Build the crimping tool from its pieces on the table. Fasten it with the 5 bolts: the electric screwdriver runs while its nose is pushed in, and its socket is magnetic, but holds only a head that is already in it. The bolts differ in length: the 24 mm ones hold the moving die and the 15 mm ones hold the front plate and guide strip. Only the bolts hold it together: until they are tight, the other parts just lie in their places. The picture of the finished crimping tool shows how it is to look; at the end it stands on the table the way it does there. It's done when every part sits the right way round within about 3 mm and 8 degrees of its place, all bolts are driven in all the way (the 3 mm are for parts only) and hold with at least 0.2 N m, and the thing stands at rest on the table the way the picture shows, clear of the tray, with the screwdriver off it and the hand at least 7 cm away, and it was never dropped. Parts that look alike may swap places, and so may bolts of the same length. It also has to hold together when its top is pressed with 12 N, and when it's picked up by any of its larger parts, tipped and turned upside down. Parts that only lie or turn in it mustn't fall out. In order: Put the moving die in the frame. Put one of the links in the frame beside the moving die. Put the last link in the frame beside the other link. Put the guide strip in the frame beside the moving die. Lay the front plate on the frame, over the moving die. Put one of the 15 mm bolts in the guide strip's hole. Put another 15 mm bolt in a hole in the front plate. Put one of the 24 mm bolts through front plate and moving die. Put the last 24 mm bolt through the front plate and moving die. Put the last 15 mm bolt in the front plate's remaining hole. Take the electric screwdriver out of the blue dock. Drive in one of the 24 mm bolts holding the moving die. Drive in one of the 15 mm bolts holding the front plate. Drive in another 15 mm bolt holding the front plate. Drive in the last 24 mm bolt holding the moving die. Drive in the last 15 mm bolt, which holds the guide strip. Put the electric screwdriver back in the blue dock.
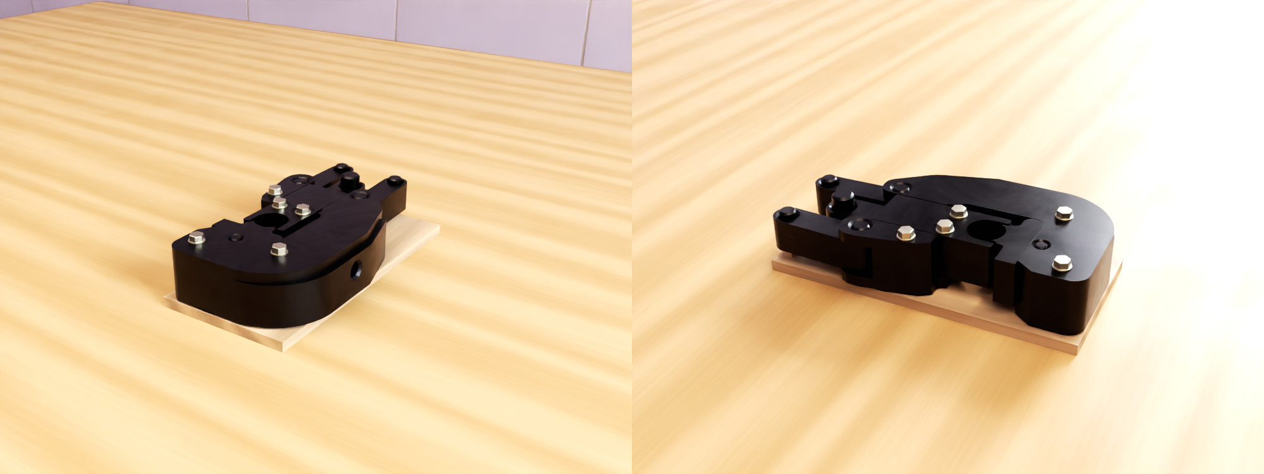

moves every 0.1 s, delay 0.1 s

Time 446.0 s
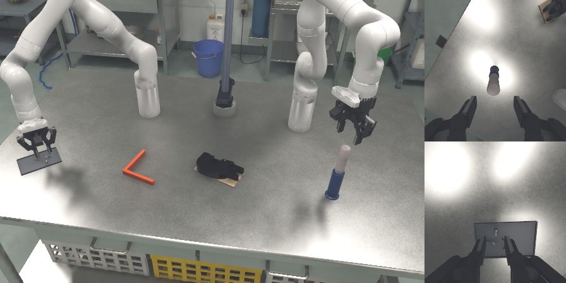C540 R349732509499600501414499449032e386594547 L609681476499600502451498587062e572577541

hold
hold
hold
hold
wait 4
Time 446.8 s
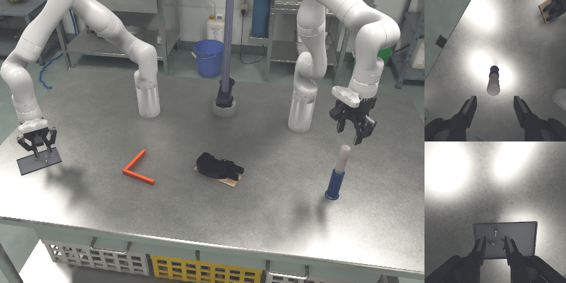C540 R349733509499600501414499449032e386593547 L609681476499600502451498587062e572577541

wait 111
R500501500500500499485
R500503499501500498500
R499506499503500495500
R499510499504501493500
R498513500505501492500
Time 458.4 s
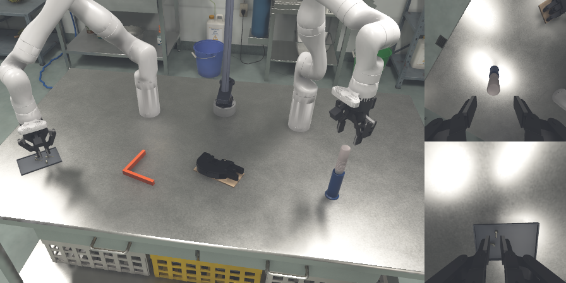C540 R349734509503600503414504449017e382597545 L609681476499600502451498587062e572577541

R499515498504500492500
R499515498503500494500
R500513499502500496500
R500509500
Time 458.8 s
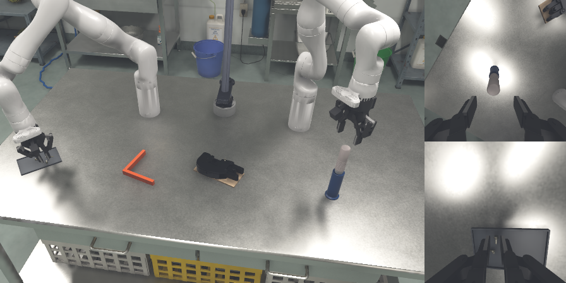C540 R349740509513599509415515450017e376605541 L609681476499600502451498587062e572577541

R500506500
R499503500
hold
R500500500
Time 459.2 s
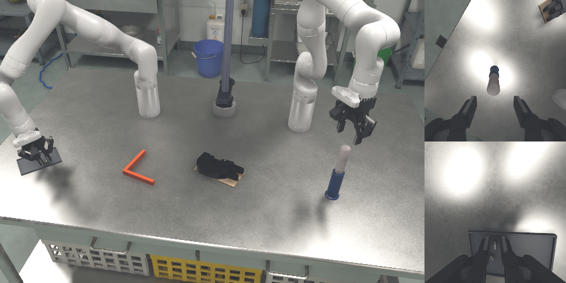C540 R349742509514599509415516450017e375606540 L609681476499600502450498587062e572577541

R500500500500500500483
hold
hold
hold
hold
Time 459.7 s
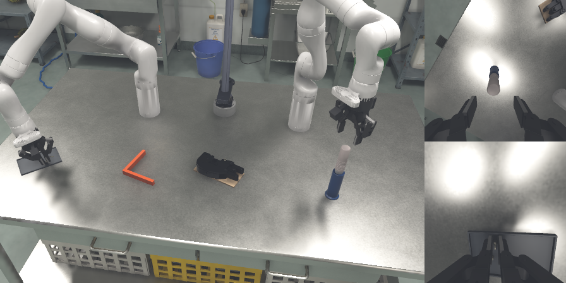C540 R349742509514599509415516450008e375606540 L609681476499600502450498587062e572577541

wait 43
R500497500
R500493500
R501487500
R504484500500499499500
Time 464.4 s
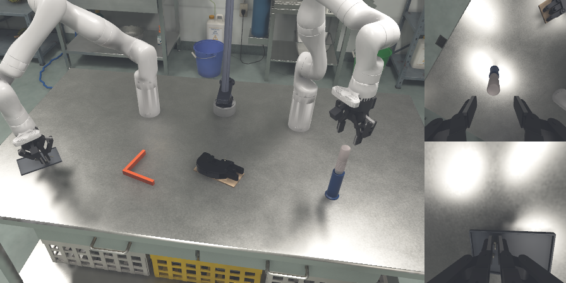C540 R349740509514599509415516450008e376604541 L609681476499600502450498587062e572577541

R511480500501497497500
R521480500501494494500
R533480499501491491500
R542482500501488488500
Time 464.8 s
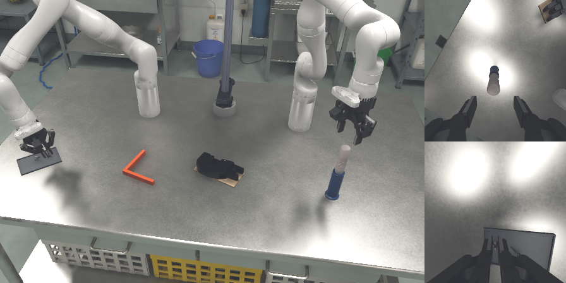C540 R357731509520597511421523444008e378600544 L609681476499600502450498587062e572577541

R548484500501486486500
R550486500501486485500
R552487500500486485500
R552488500499487484500
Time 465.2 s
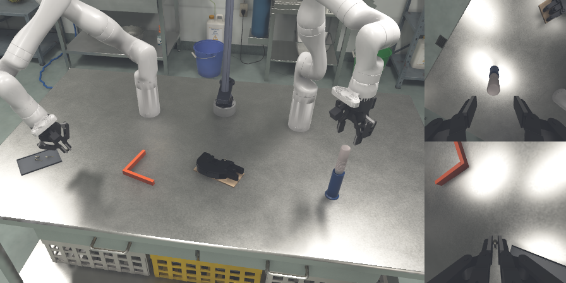C540 R378725510536592518439537430008e379599544 L609681476499600502451498587062e572577541

R552488500498487484500
R552489500498487483500
R553491501497487483500
R552493501497488483500
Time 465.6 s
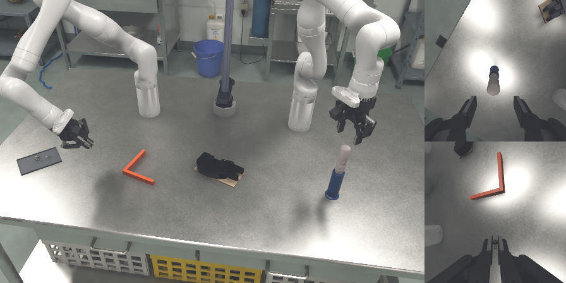C540 R399720510551582524464546419008e378601543 L609681476499600502451498587062e572577541

R552494501496489483500e496509492
R552494500495489483500
R553495500495490483500
R552497500495490483500
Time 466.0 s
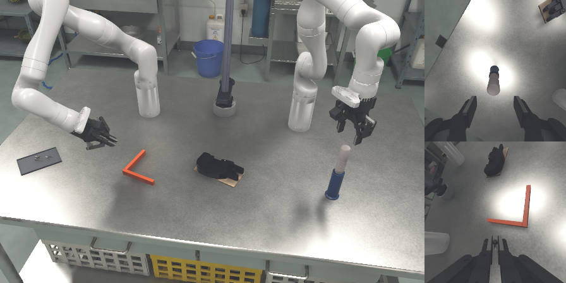C540 R421718511565570529489547412008e376605540 L609681476499600502450498587062e572577541

R551499500494491483500
R550500500493491483500
R550501500493492483500
R551502500492493482500
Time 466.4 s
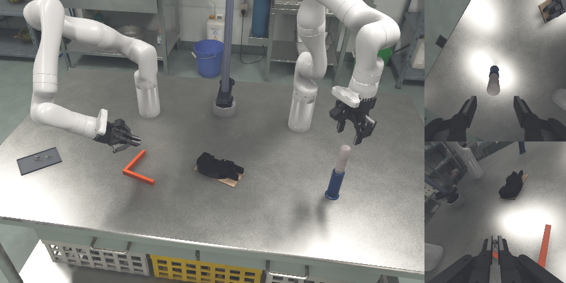C540 R442718511576555533512539408008e372614533 L609681476499600502450498587062e572577541

R551503500492493482500
R551504499492494482500
R551506499492495483500
R550507499491496483500
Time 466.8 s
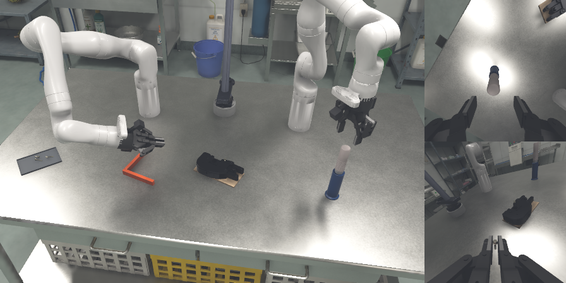C540 R463719511585538536529523407008e369630525 L609681476499600502451498587062e572577541

R548509500491496483500e498547477
R544511500492497484500
R535514499494498487500
R525515499496499491500
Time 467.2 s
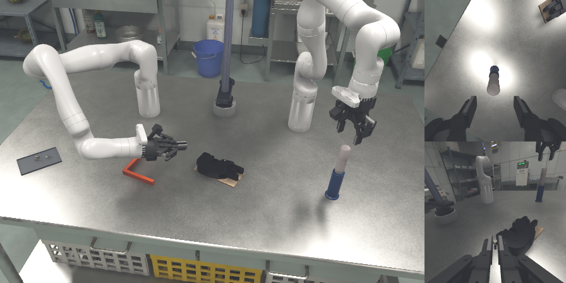C540 R482724512590522538537506407008e369649515 L609681476499600502451498587062e572577541

R513513499497500495500
R505510500
R501506499
hold
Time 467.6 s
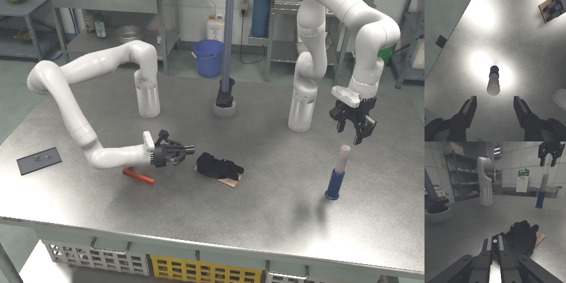C540 R485728512591519537538501407008e369657513 L609681476499600502450498587062e572577541

hold
hold
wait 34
R501500501
R503500502
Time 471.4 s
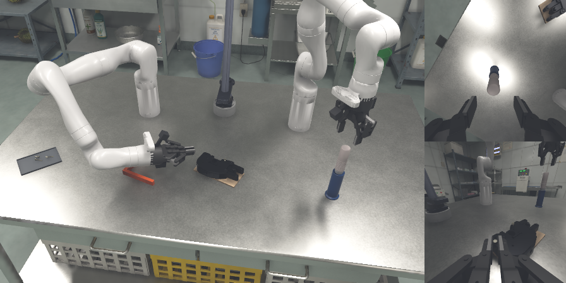C540 R485728512591519537538502407008e369657513 L609681476499600502450498587062e572577541

R507500503
R512500505
R516501506499500500500
R518502506
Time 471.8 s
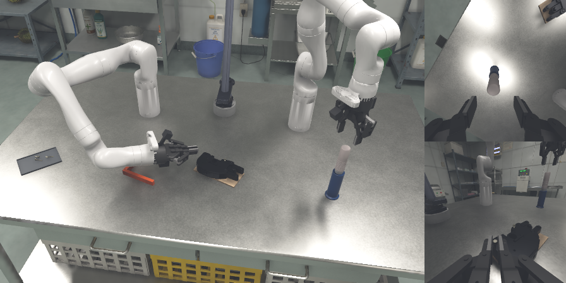C540 R490728513591519537538501407008e371657512 L609681476499600502451498587062e572577541

R517503506
R514503506
R510503503
R506502502
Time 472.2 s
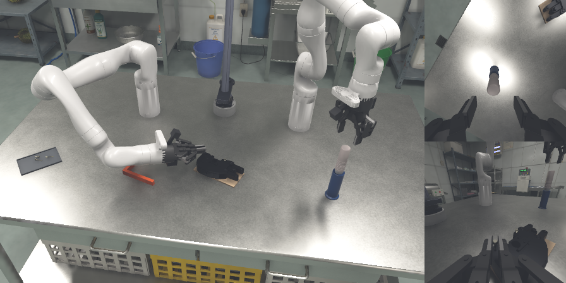C540 R496730516591519537538501407008e373660510 L609681476499600502451498587062e572577541

R503501502
hold
hold
R500500499
hold
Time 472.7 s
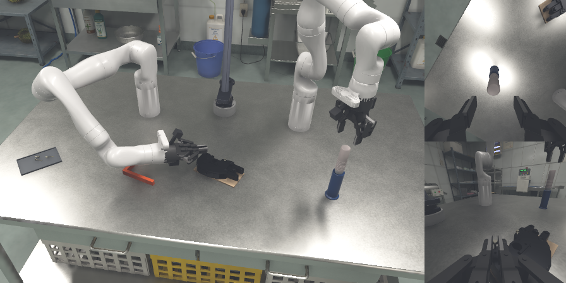C540 R497730516591519537538501407008e373660510 L609681476499600502450498587062e572577541

hold
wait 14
R500502500
R500504500
R500505501
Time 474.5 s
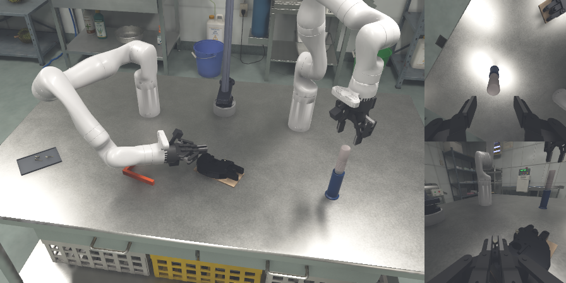C540 R497730516591519537538501407008e373661510 L609681476499600502450498587062e572577541

R500505501
R500504500
R500503500
R500502500
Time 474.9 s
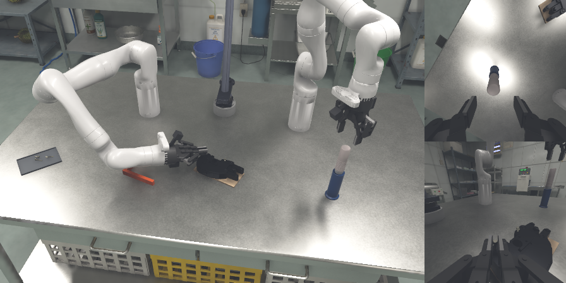C540 R497732516591519537538501407008e373662509 L609681476499600502451498587062e572577541

R499502500
R500502500
hold
hold
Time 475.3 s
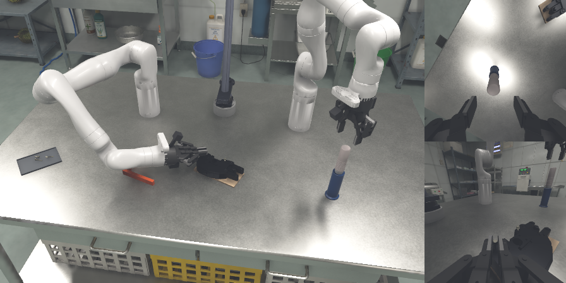C540 R496733516591519537538501407008e373663509 L609681476499600502451498587062e572577541

hold
R500500500
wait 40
R500501500
hold
R500502500
hold
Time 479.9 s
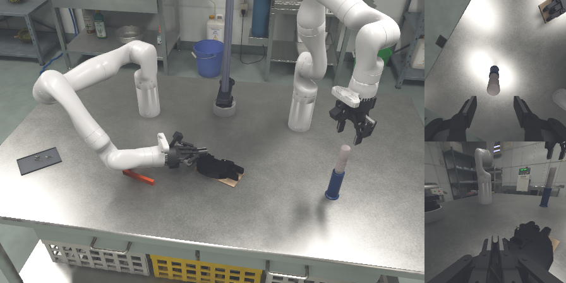C540 R497733516591519537538501407008e373663509 L609681476499600502450498587062e572577541

R500502500
R500501500500500500514
R500501500500500500506
hold
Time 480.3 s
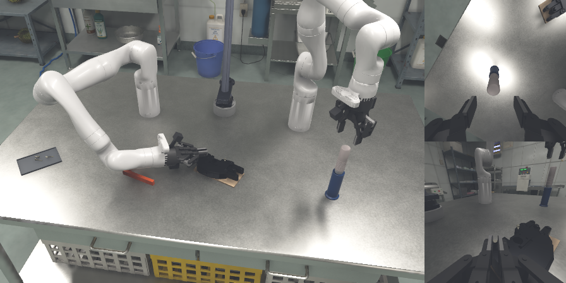C540 R497734516591519537538501407012e373663509 L609681476499600502451498587062e572577541

hold
hold
hold
hold
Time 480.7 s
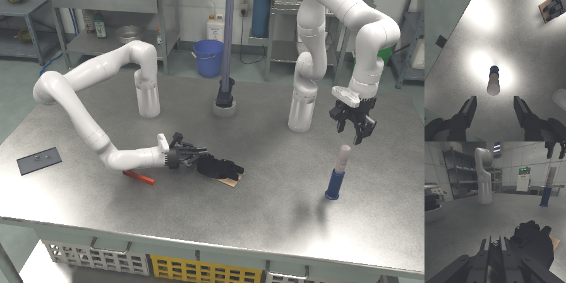C540 R497734516591519537538501407014e373663509 L609681476499600502451498587062e572577541

R500498500
R499496499
R496491498
R492487497
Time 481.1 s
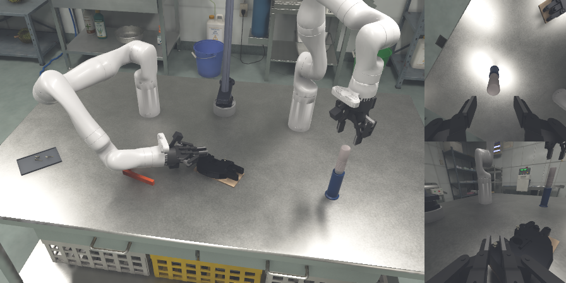C540 R496732516591519537538501407014e373662510 L609681476499600502451498587062e572577541

R488483497e497480506
R484481496502500502500
R479482495505501505500
R475484496507502507500
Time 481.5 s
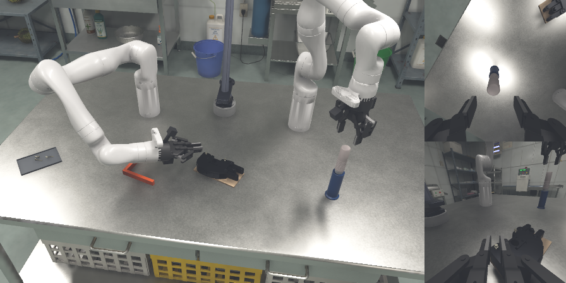C540 R489725514590522537537505407014e371651513 L609681476499600502450498587062e572577541

R473488499510503509500
R473491500512504512500
R473493501514504513500
R472493501514505514500
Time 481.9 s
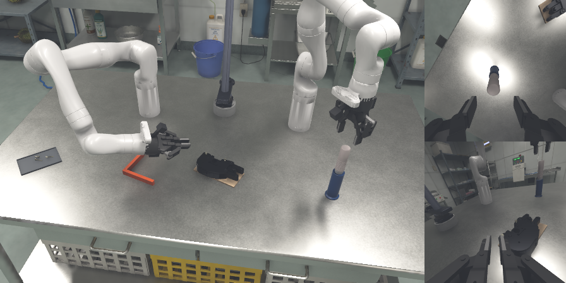C540 R478720514588530536529525408014e371636519 L609681476499600502450498587062e572577541

R472495502513506514500
R472494502513506514518
R472495502513506513500
R472495501513507513500
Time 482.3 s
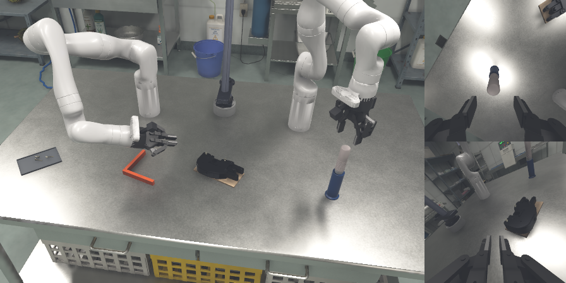C540 R466717514584541535513547413022e374622525 L609681476499600502450498587062e572577541

R472497501513507513500
R473496501513507514500
R473497501512508514500
R473496502512509513500
